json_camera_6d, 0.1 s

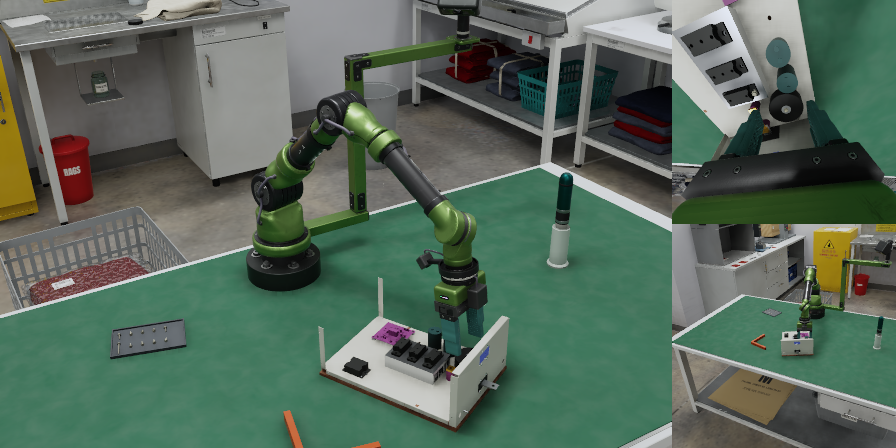R 233 208 1384, 14 92 37, 67 -36 65, 62. Camera 905, -4 -89 -46
{"arm": {"position": [0.233, 0.208, 1.384], "rotation": [-0.727, -0.163, 0.667, 0.673, -0.362, 0.645], "gripper": 0.062}}

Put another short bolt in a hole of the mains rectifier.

{"arm": {"position": [0.207, 0.197, 1.384], "rotation": [-0.717, -0.222, 0.661, 0.689, -0.372, 0.622], "gripper": 0.057}}
